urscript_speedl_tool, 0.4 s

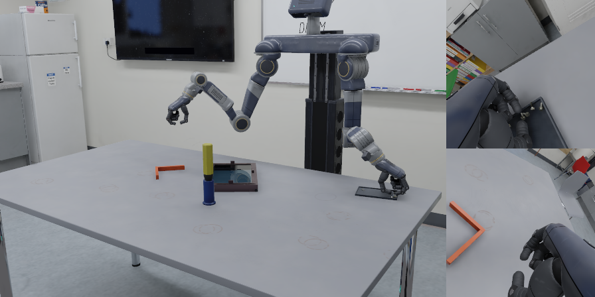R -220 414 2109, 1 100 0, -95 1 -32, 8, tips 17 30 107, 18 63 108, 7 43 74, -10 40 66, -21 39 60. L 620 598 1614, 5 100 -2, -91 6 40, 4, tips 17 -33 106, 18 -61 108, 6 -43 74, -10 -40 66, -21 -39 60. Base. Camera 602, -1 24 97, 100 2 0

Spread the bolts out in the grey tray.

speedl(in_tool([0.000, 0.000, 0.000, 0.00, 0.00, 0.00]), a=5) # right
rq_move(233) # right
set_thumb([0.000, 0.000, 0.000]) # right
set_index([0.000, 0.000, 0.000]) # right
set_middle([0.000, 0.000, 0.000]) # right
set_ring([0.000, 0.000, 0.000]) # right
set_little([0.000, 0.000, 0.000]) # right
speedl(in_tool([0.000, -0.001, 0.011, 0.00, 0.00, 0.00]), a=5) # left
rq_move(244) # left
set_thumb([0.000, 0.000, 0.000]) # left
set_index([0.000, 0.000, 0.000]) # left
set_middle([0.000, 0.000, 0.000]) # left
set_ring([0.000, 0.000, 0.000]) # left
set_little([0.000, 0.000, 0.000]) # left
set_base([0.000, 0.000, 0.000])
